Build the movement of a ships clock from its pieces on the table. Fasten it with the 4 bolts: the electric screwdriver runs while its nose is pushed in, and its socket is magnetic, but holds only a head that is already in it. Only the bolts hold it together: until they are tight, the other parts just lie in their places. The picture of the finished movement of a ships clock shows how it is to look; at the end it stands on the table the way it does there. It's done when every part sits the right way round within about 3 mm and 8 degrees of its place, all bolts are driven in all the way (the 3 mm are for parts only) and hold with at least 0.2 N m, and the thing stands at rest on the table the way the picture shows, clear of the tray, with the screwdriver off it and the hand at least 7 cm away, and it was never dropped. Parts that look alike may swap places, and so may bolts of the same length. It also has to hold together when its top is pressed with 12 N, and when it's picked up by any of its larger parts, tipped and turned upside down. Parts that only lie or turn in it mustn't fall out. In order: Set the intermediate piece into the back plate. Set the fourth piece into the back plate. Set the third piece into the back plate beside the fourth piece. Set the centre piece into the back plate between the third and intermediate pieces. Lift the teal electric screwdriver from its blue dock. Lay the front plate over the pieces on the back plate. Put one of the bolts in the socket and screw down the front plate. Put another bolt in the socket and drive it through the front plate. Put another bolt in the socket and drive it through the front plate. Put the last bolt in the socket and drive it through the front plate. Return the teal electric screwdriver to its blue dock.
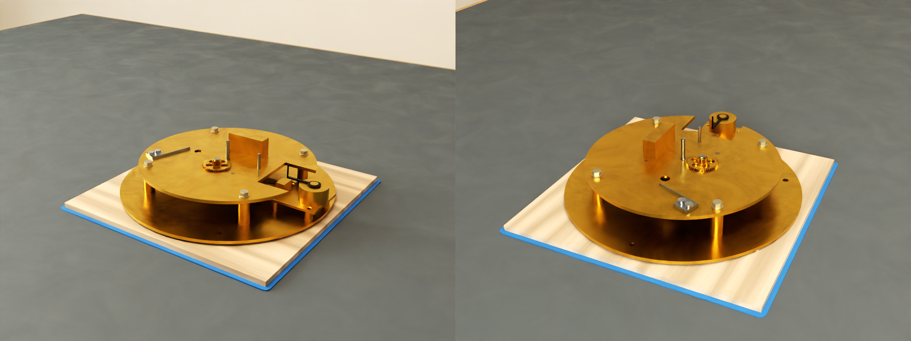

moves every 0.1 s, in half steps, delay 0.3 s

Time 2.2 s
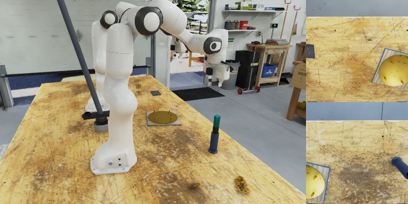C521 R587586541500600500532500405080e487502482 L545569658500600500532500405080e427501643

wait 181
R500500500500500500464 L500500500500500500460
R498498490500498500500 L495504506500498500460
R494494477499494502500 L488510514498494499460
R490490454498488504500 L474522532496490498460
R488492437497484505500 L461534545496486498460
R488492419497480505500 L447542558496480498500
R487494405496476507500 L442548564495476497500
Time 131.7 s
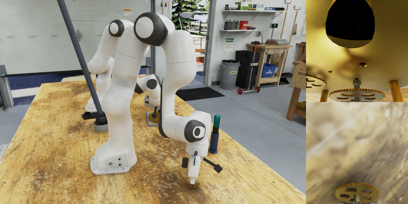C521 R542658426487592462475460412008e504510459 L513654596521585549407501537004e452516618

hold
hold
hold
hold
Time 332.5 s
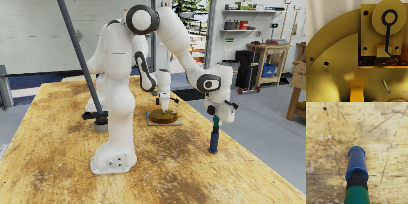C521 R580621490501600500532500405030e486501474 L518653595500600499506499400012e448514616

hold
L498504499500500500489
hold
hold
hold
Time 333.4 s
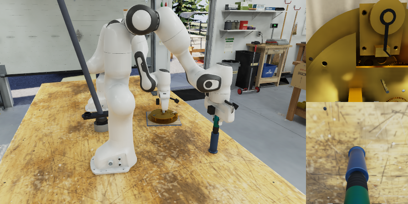C521 R580621490501600500532500405030e486501474 L518653594500600499506499400014e448514616

L499494502500500500507
L502480501
L502468501
L501462503
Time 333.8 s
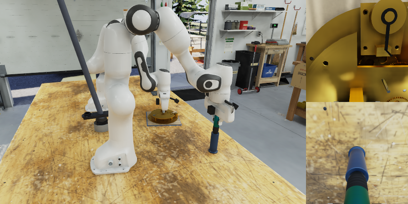C521 R580621490501600500532500405030e486501474 L518652595500600499506499400024e448514616

L499466502
L501472498
L501482498
L500492500
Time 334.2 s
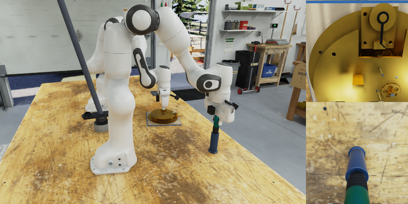C521 R580621490501600500532500405030e486501474 L518645595500600499506499400024e443510619

hold
hold
hold
hold
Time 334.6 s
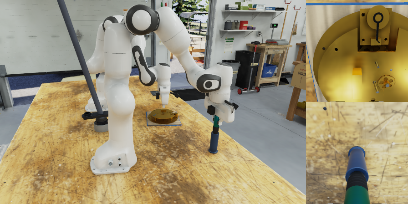C521 R580621490501600500532500405030e486501474 L518643595500600499506499400024e442509620

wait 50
L501498503500500500490
L502498514500498500500
L504498531500496500500
L508500554500492500500
L509500573500490500500e500496513
L510500589500488500500
L508500597500486500500
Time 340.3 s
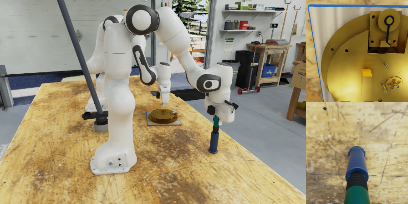C521 R580621490501600500532500405030e486501474 L519642601500600499509499400014e442509622

L508500606500484500500
L504500608502484501500
L500498608502484501500
L497498605500486500500
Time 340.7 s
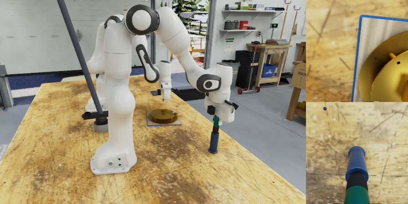C521 R580621490501600500532500405030e486501474 L521643622500600499519499402014e442508627

L499496606500486500500
L499496606502486501500
L496498606502484501500
L492502606500484500500
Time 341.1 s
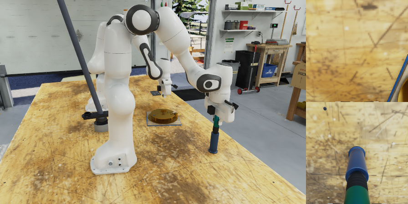C521 R580621490501600500532500405030e486501474 L521642645500600499529499404014e443507633

L487502606501484498500
L485498603503486499500
L483496602502486501500
L480494602500484500500
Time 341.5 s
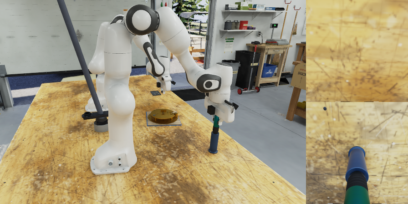C521 R580621490501600500532500405030e486501474 L519642667500600499540499408014e445508639

L477496603500484500500e509506523
L476496605502486501500
L474494606502486501500
L474494601501486498500
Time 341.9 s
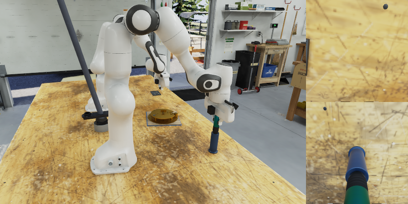C521 R580621490501600500532500405030e486501474 L515641689500600499550499413014e446509645

L473504590501486498500
L474516575502488501500
L480524555502492501500
L486524536500494500500
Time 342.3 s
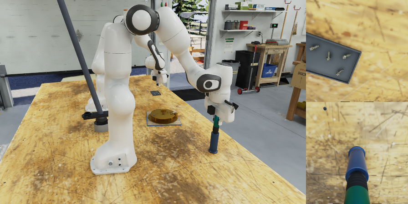C521 R580621490501600500532500405030e486501474 L510641711500600499558499419014e448511651

L492522516
L495518504
hold
hold
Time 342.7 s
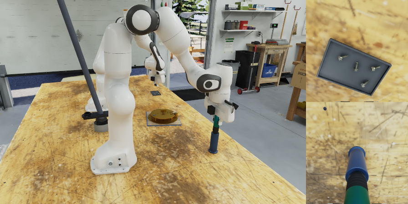C521 R580621490501600500532500405030e486501474 L506645719500600499562500422014e452514655

hold
hold
hold
hold
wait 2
